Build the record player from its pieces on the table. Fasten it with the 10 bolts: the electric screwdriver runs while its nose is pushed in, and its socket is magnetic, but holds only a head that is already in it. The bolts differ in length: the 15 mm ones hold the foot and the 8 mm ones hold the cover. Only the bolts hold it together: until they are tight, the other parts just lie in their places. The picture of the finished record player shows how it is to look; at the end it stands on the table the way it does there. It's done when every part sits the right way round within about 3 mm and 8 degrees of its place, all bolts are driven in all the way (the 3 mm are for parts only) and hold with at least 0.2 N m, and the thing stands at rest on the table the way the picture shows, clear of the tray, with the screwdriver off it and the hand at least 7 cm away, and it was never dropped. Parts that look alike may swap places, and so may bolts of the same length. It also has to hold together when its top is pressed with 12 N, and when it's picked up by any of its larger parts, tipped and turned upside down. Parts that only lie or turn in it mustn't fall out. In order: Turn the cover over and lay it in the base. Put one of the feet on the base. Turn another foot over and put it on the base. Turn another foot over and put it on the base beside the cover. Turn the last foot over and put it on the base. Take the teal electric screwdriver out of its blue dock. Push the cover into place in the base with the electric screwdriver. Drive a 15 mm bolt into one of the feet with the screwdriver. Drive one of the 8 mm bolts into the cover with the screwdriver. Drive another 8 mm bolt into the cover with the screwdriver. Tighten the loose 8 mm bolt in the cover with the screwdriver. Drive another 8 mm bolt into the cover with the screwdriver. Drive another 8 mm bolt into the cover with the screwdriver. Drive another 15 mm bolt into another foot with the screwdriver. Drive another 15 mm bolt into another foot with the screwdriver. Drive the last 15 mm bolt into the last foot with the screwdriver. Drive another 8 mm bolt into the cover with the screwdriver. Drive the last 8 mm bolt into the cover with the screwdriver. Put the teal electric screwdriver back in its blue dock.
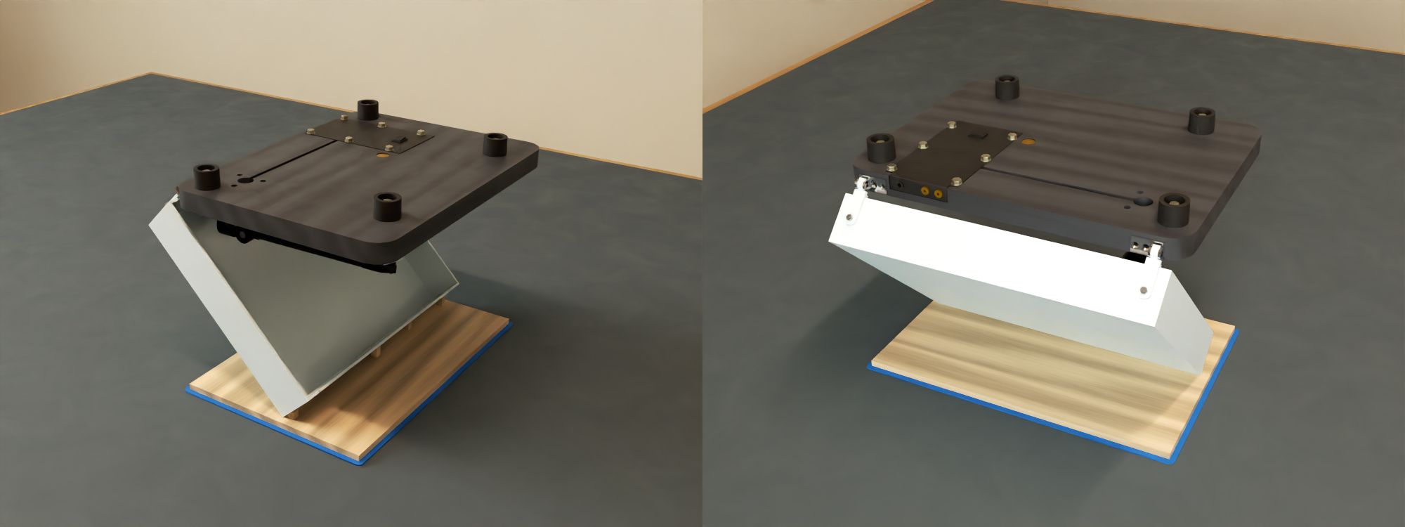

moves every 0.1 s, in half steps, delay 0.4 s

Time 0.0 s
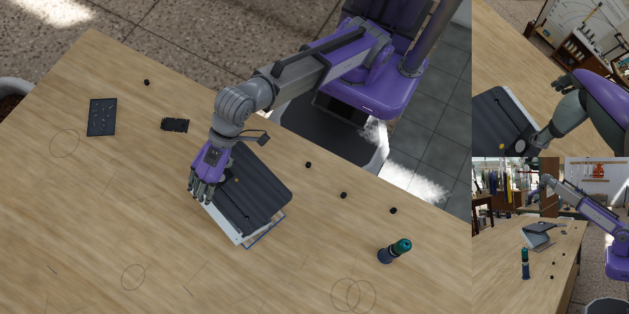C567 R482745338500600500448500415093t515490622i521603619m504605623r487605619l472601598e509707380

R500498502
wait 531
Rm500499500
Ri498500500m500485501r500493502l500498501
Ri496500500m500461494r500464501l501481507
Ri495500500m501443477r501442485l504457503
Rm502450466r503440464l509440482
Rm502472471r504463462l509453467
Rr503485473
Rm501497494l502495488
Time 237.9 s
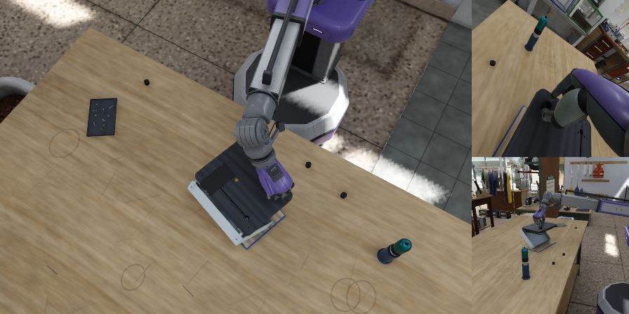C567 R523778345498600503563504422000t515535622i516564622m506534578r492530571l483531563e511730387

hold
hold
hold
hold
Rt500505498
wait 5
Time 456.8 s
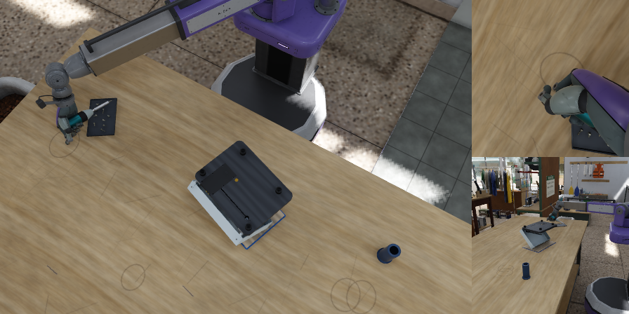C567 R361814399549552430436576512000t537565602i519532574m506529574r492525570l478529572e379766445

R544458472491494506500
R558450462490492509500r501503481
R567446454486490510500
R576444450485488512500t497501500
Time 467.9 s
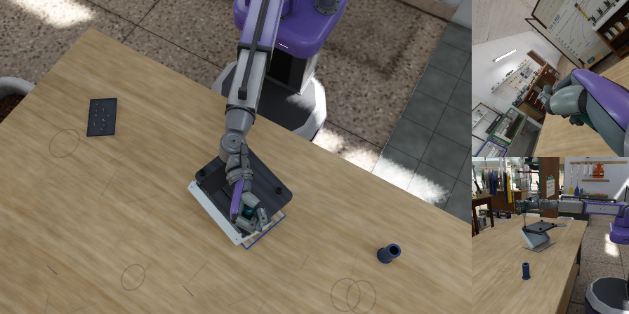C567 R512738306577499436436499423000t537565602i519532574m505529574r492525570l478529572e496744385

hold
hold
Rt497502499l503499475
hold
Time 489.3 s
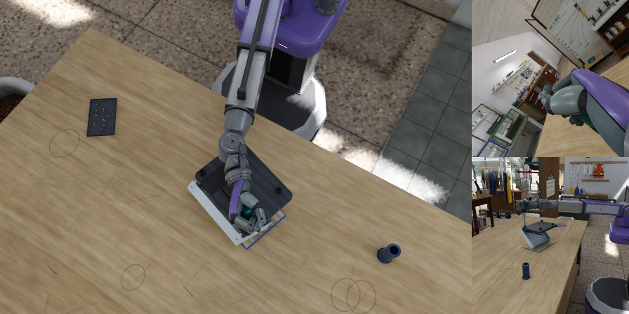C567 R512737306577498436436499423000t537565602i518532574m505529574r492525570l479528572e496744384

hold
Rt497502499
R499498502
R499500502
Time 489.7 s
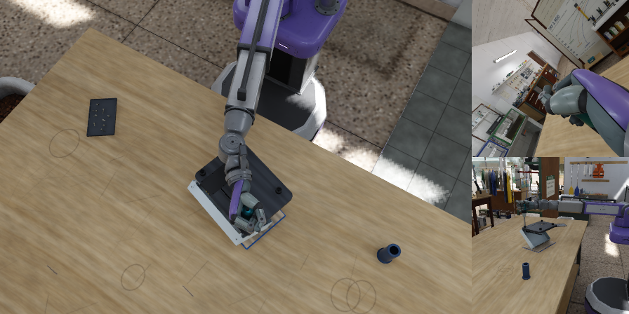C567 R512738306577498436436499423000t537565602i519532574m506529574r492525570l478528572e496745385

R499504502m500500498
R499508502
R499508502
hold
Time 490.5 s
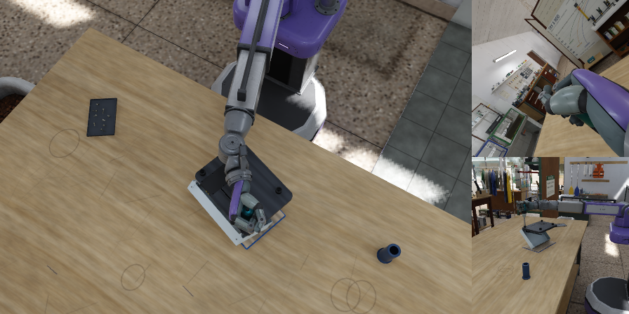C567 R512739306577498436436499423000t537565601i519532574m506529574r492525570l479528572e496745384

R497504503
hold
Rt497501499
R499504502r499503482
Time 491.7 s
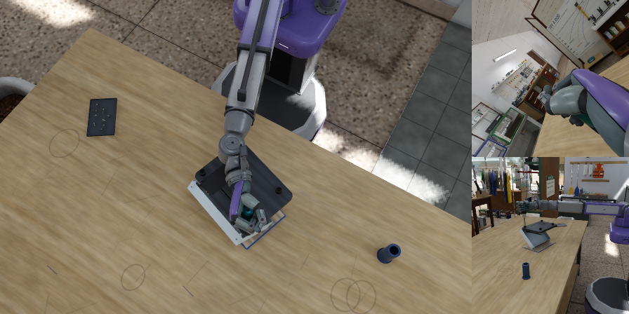C567 R512740306577499437437499423000t537565601i519532574m506529574r492525570l479528572e496745384

hold
hold
R497504503
hold
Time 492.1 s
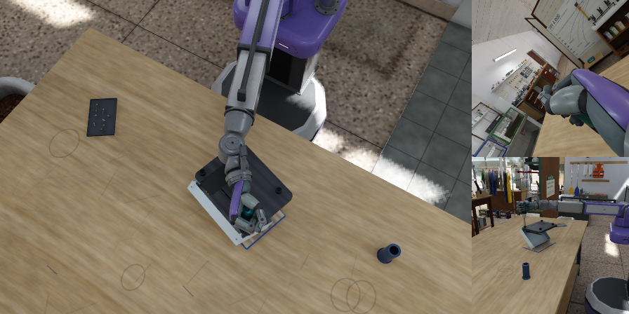C567 R512740306577499437437499423000t537565601i519532574m506529574r492525570l479528572e496745384

R497506503
hold
R497504503
Rl503498476
Rm499500498
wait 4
Rm500500498
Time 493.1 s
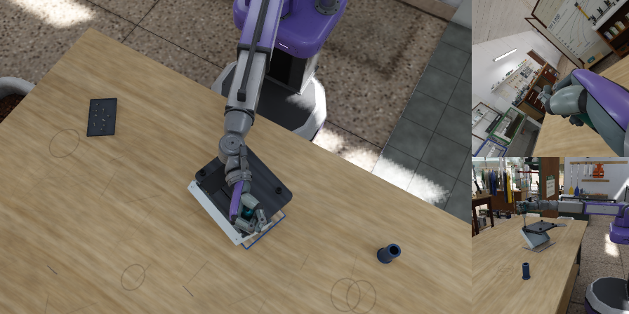C567 R512740306577499437437499423000t537565601i519532574m506528574r492525570l479528572e496746384

Rl504498476
Rm501500498
hold
Rt497502499
hold
hold
hold
hold
hold
hold
hold
hold
hold
hold
hold
Rm499500499
Rl504499475
hold
Rt497502500
hold
hold
Rm501500498
hold
hold
hold
hold
Rt497502499
hold
Rl504498476
hold
hold
hold
Rl503498476
hold
hold
Rt497502499m499500498
hold
hold
Rl504498476
hold
hold
Rm501500498
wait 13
Rm499500499
Rl504499475
hold
hold
hold
hold
Rm501500498
Rt497501500
hold
hold
hold
hold
Rl504498476
hold
hold
Rr499503483
Rm500499498l503498476
Rt497502499
hold
R497500503
R497494503
R497488503
R491482506l504498476
R480476511498504500500m500500498
R463474524499506502500
R448482532499508504500l503500474
R432494540497510505500
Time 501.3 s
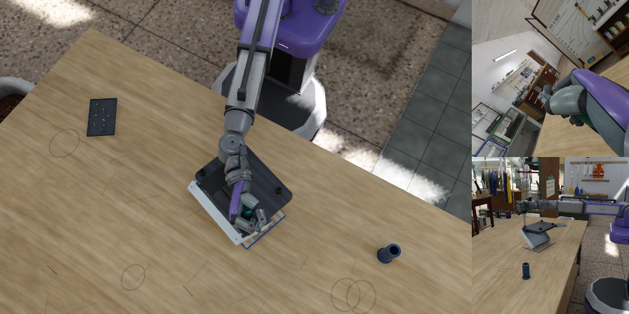C567 R512739306577499437437499423000t537565601i519532574m506528574r492525570l479528572e496745384

R421504545495514503500m500501498
R412512552495516503500
R411516554495516503500
R408518559497518505500l504500474
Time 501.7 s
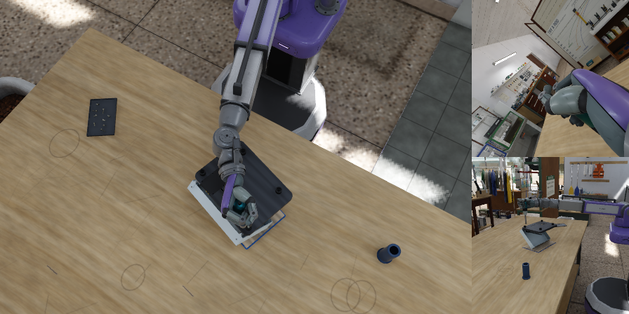C567 R505735310575498434434498425000t537565601i519532574m506528574r491525570l478528572e492742388

R410520560497518503500t497502500
R413522562497518503500r500503483
R415524561497518503500m500500498
R416524561499518502500
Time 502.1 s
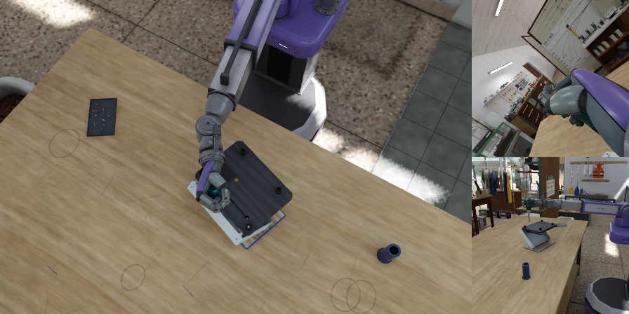C567 R488737319568497427427494432000t537565601i518532574m505529574r491525570l478528572e483746398

R415524561500520502500
R415524563500520500500
R416524565500520500500
R416526567500520500500
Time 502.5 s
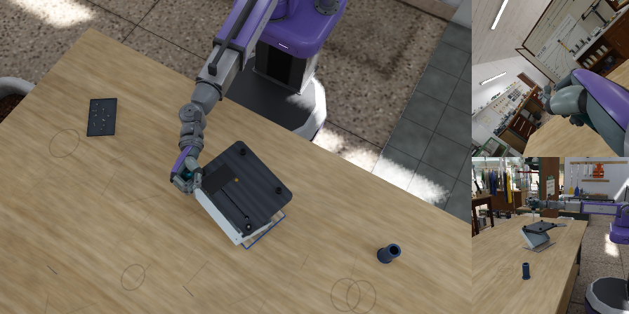C567 R470742330559496419419490442000t537565602i518532574m505529574r492525570l479528572e474751410

R416526567500522500500
R416526567500522498500
R416526567500522498500m500499498
R416524567500522498500
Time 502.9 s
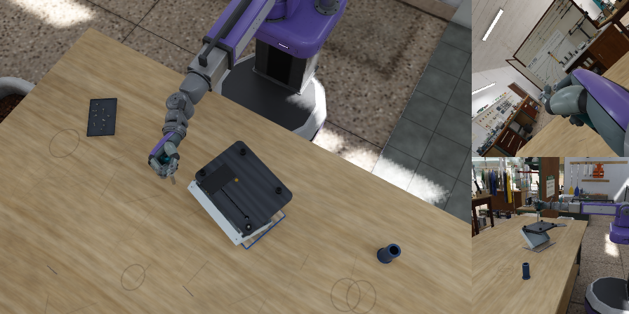C567 R453747342547496412412490453000t537565602i518532574m505529574r492525570l479528572e466755421

R417522565501522498500
R418524567501522496500
R422524566501524496500
R422524567501524496500
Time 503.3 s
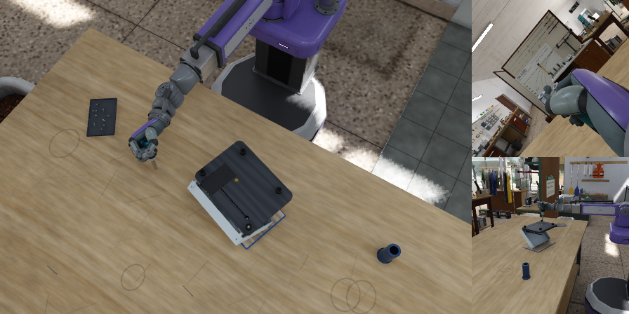C567 R435753356534495406406490467000t537565602i518532574m505529574r492525570l479528572e459760432

R420524568501524498500
R422522566501522498500t497502499
R420520568501524498500m500500498
R422522567503524497500
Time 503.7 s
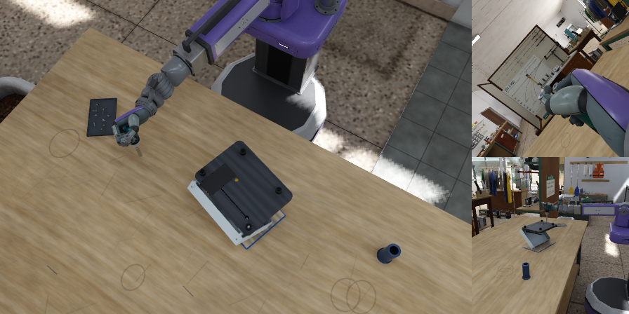C567 R418758369519494402402492482000t537565602i518532574m505529574r492525570l479528572e453764441

R422524567503524497500
R422524566503522497500
R420524568503522497500
R424524567504520499500
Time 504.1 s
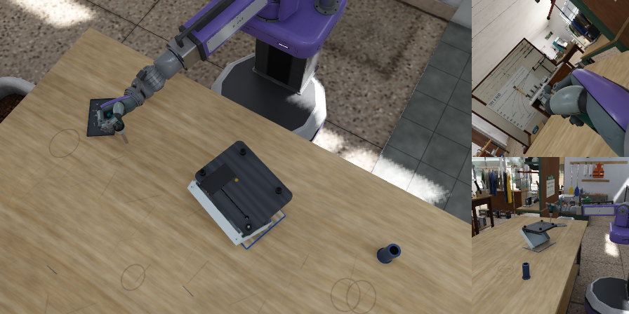C567 R402763382503494400400494497000t537565602i518532574m505529574r492525570l479528572e446768450

R428524566504520499500
R438526557504518499500
R452526545501514498500
R466524529502510500500m501501498r500503483
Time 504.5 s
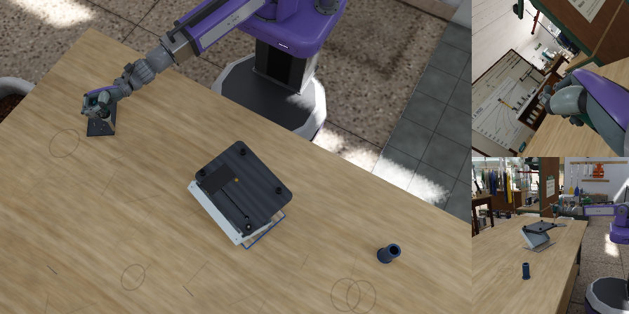C567 R385769396488496401401496512000t537565602i518532574m505529574r492525570l479528572e439771457

R478520520502508500500
R490514511
R497508505
R500504500
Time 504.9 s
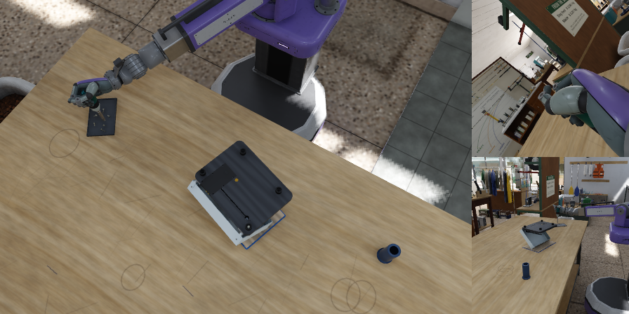C567 R372774407477498403403496523000t537565602i518532574m505529574r492525570l479528572e432775463

R502500500501500498500t498501499
hold
Rm500500499
hold
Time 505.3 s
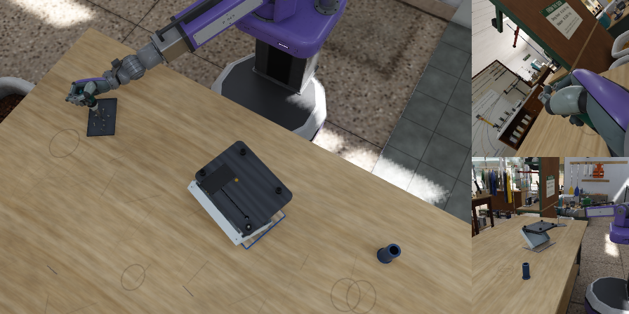C567 R369778410474498404404496526000t537565602i518532574m506529574r492526570l479528572e430778464

hold
hold
Rm499499498
hold
hold
Rl503500474
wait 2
Rm501500498
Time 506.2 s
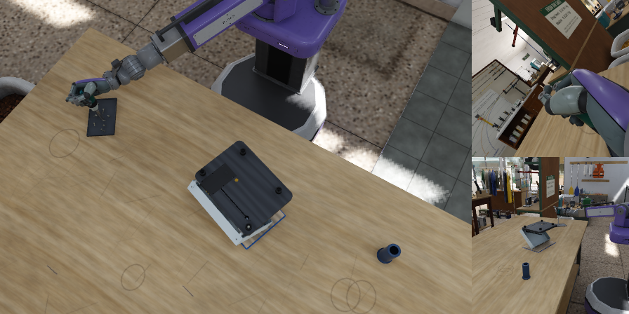C567 R369778410474498404404497526000t537565602i518532574m506529574r491525570l479528572e430778464

hold
Rt497501500
hold
hold
hold
Rm500501498
Rr499503483
hold
hold
Rt498502501l504500474
hold
Rt498502500r500503483
hold
hold
Rt497502498m500500499
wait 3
Rm500499498
R500500502
R500504502
R500508502502500501500
R502510501l503500474
R500508502
R500506502
R500502502502498500500
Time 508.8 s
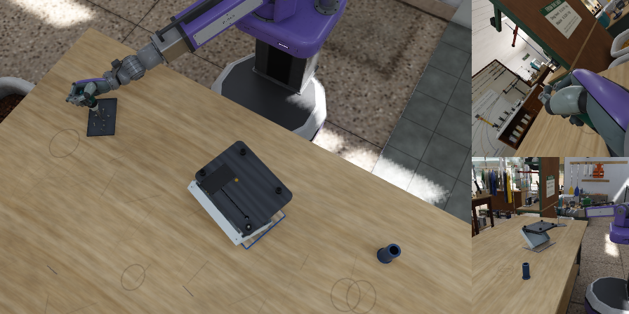C567 R369779410474498404404497526000t537565601i518532574m506529574r492526570l479528572e430779464

R505500505502492500500m500500498
R508498508500484500500
R514498515500476500500
R519500516500468500500
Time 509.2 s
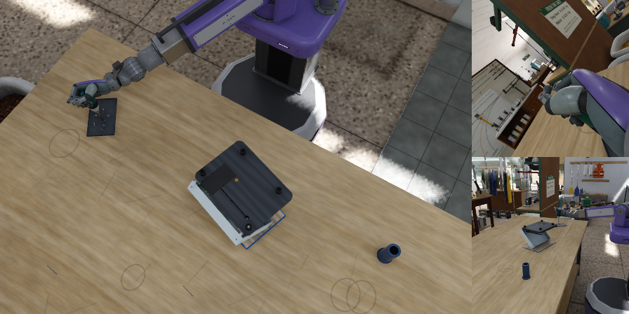C567 R369781410474499404404496526000t537565601i518532574m506528574r492526570l479528572e430780464

R521500519502464500500
R523498519502462500500
R523498519502462500500
R522498521500464500500t498501500m500501499
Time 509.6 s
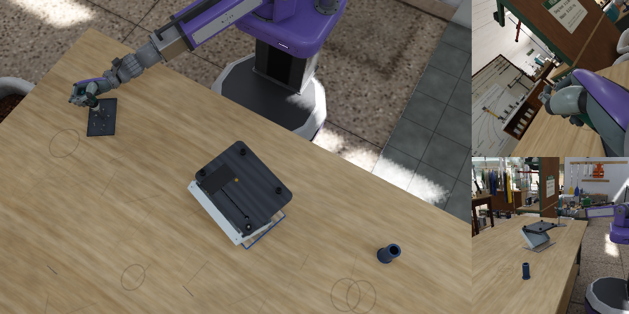C567 R371781412483499401402496517000t537565601i518532574m505529574r492526570l479528572e428780468

R521498524500464500500
R521498524500464500500
R521498524502462500500
R521498526502462501500
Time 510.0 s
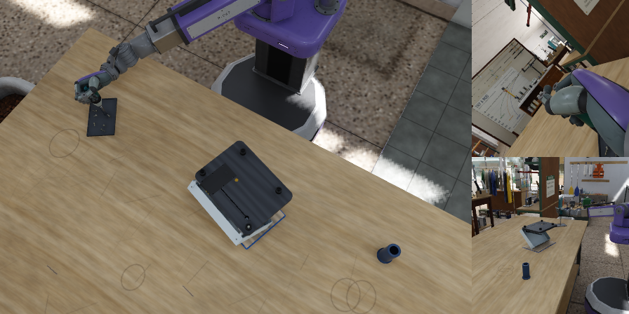C567 R376781415507499400400496493000t537565601i518532574m505529574r492526570l479528572e423780476

R522498528500462502500
R519498526500464500500t498502500m500500498
R519498526500464500500l504500474
R517498527500464500500
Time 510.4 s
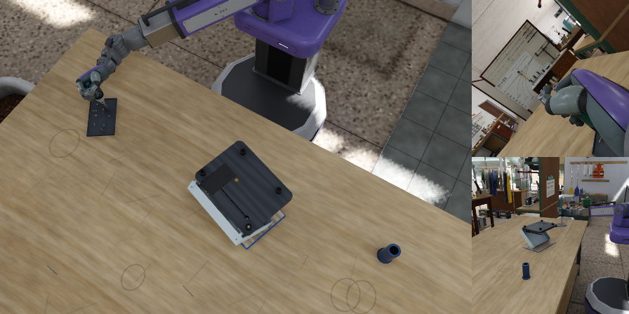C567 R381781419531499405405497469000t537565601i518532574m505529574r492526570l479528572e416780483

R519500526500462502500
R516500523500464502500
R511498520500472500500m500499498
R508498515498482500500t497502499
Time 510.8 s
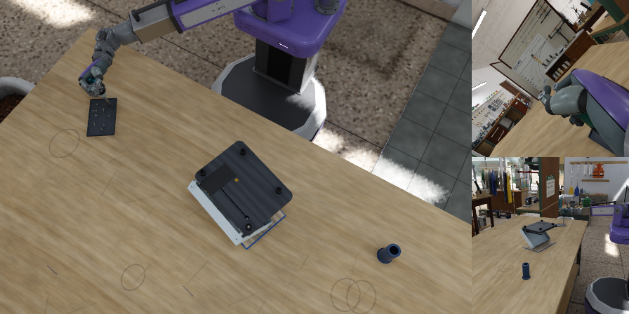C567 R386781425553499415415497447000t537565602i518532574m505529574r492526570l479528572e407781488

R507498511
R508498508498496500500
R509498510m500500499l503500474
R509498510
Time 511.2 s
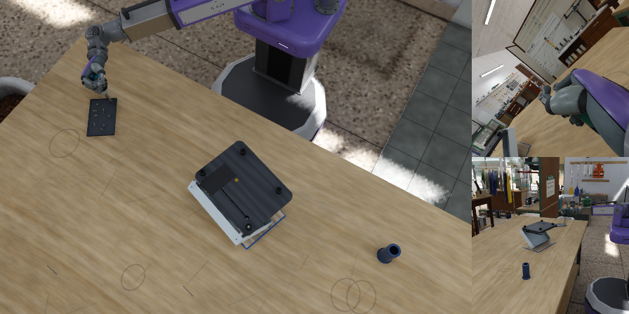C567 R390781430571499429429497429000t537565602i518532574m505529574r492526570l479528572e398781490

R508498508t497502499
R508498506
R505496505
R503494503
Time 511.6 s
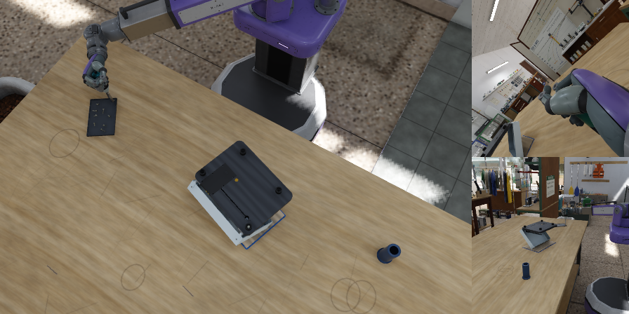C567 R392781432574499432432496426000t537565602i518532574m505529574r492526570l479528572e398781491

R502492501
R502490500
R500490498
R498492492504504501500
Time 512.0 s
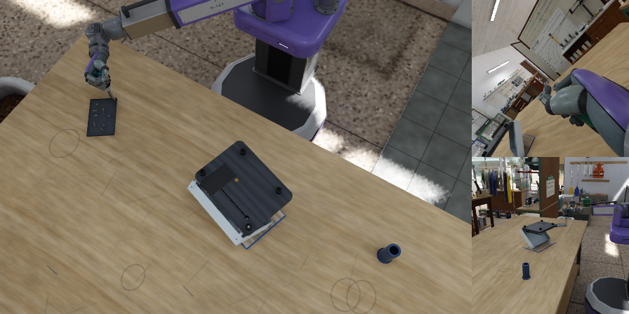C567 R393781433574499432432496426000t537565602i518532574m505529574r492526570l479528572e399781492

R496496485511510501500
R493500473517516502500
R491506463523522502500t498502498
R489510455525526502500
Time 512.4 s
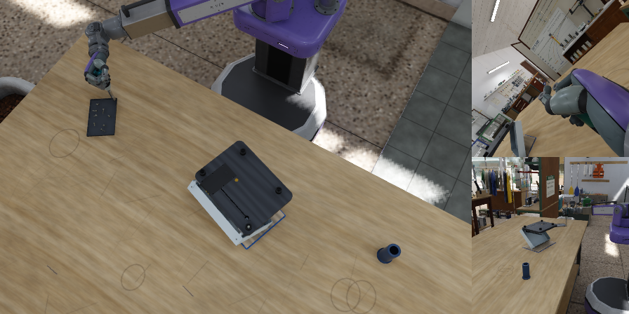C567 R393780433574498432432496426000t537565602i518532574m505529574r492526570l479528572e399780492

R488514454528528503500
R487516456530530503500
R481518459530530503500t498501500
R478518462530532503500
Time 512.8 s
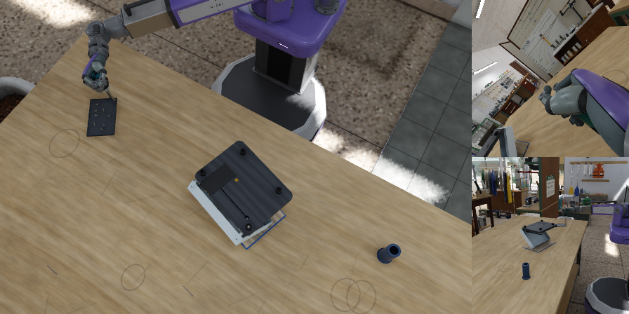C567 R391781428567505426426503433000t537565601i518532574m505529574r492526570l479528572e402776489

R474520463530530503500
R475522465530530503500m501500498
R471524466532532502500t498501500
R469524469532532502500
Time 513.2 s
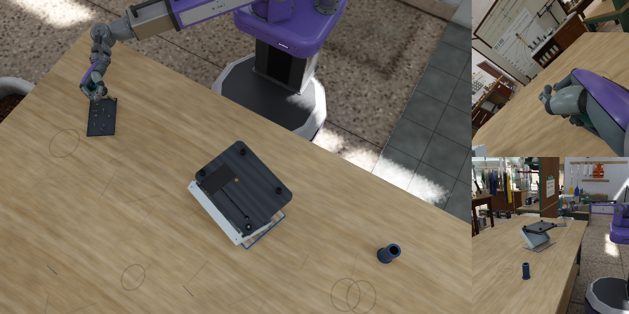C567 R387785418552521417415513450000t537566600i518532574m505529574r492526570l479528572e409771483

R468528473530530503500t498501501
R469530475530530503500m500500499
R468530479530530503500
R470530481530530503500
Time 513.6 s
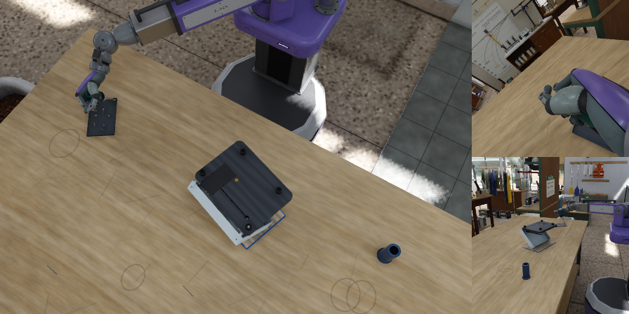C567 R381791411535538414406520471000t537566601i518532574m506529574r492526570l479528572e413767474

R470530487529530501500
R468532490531530500500t497502499
R464532495532530502500
R462534497532530502500m499500499
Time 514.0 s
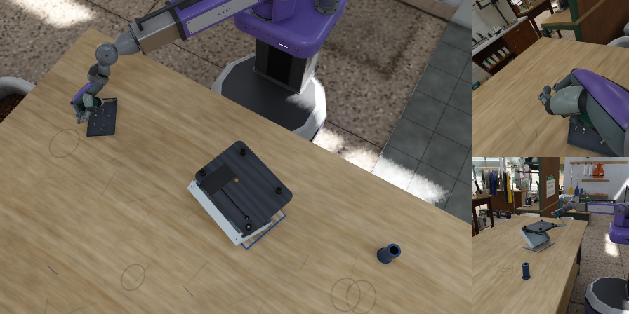C567 R374798406517554418403523494000t537565602i518532574m506529574r492526570l479528572e415765463

R463534499532530502500
R465534501532530502500
R464532503532530502500m500500499
R463532508531530500500
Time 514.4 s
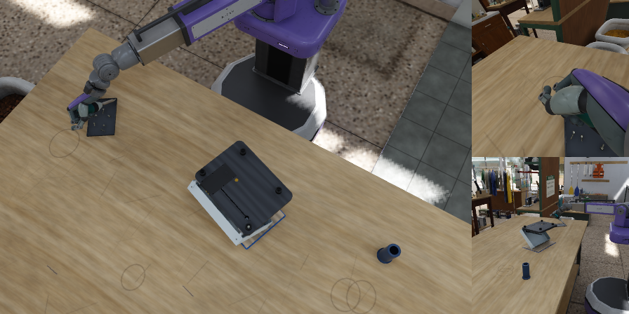C567 R367805404502569427404521518000t536565602i518532574m506529574r492526570l479528571e415765451

R464530513531532500500t498502499
R468528519529530501500
R470526520527526501500
R476522519523522500500
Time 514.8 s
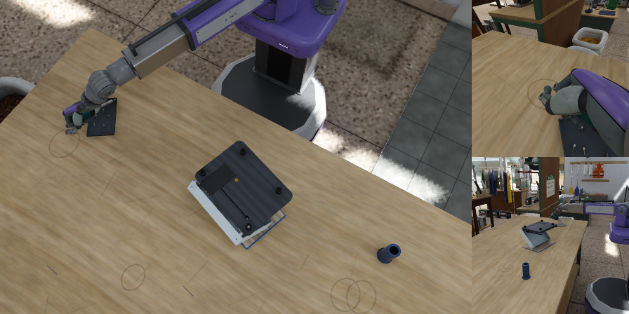C567 R359813405488581443409514540000t536565602i518532574m505529574r492526570l479528571e412767440

R487512514516514500500
R496504507508508500500m501500499r499503483l504500474
R499500504
hold
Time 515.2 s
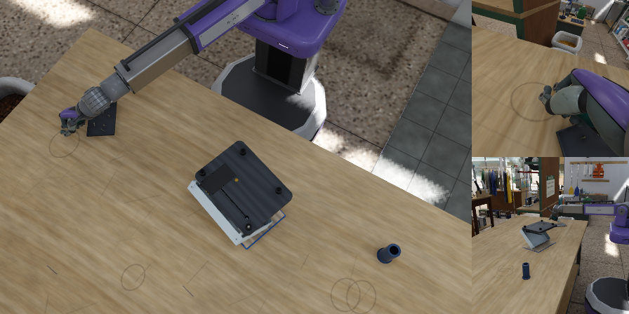C567 R352819409478590462419505558000t536565602i518532574m505529574r492526570l479528571e407771429

R500498502502500500500
Rm500500499
Rl504499475
Rt498501499
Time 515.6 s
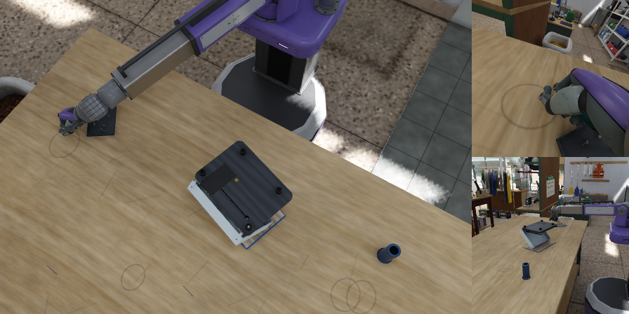C567 R350821411476592470423501564000t536565602i518532574m506529574r492526569l479528571e405773426

Rr500503483
hold
Rl504499476
hold
Rm499500499
Rl503499476
hold
hold
hold
hold
Rm501500500
hold
Rr499503483
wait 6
Rr500503483
hold
R504496501499498496500
R508498500496494491500l504499476
R512498499495490487500t498500500
R514500497492488485500
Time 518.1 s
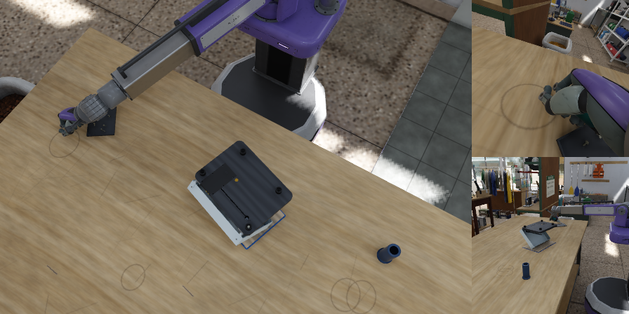C567 R349822411475592470423500564000t536565601i518532574m506529574r492526570l479528571e405774426

R512498499493490487500
R507498502496494493500
R505498505
R503500505t498501500
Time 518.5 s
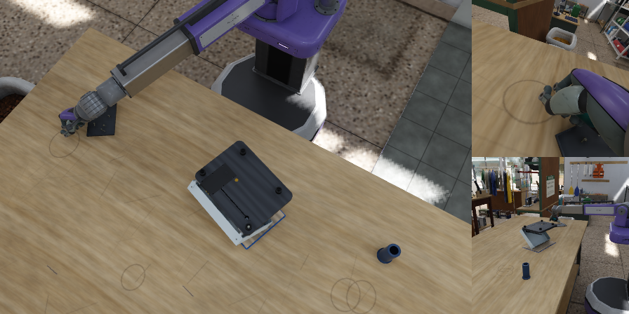C567 R351822410482592466420507560000t536565601i518532574m506529574r492526570l479528571e405773428

R503498505
R503496505
R503496505502500501500
R501496506505502505500
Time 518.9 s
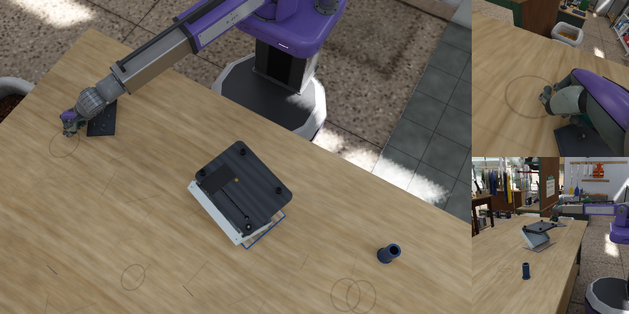C567 R353823410487592463418512557000t536565601i518532574m506529574r492526570l479528571e404772430

R499496504508504506500r499503483
R497496505508506508500t498501501
R495496505508506508500
R497496505508504508500l503498476
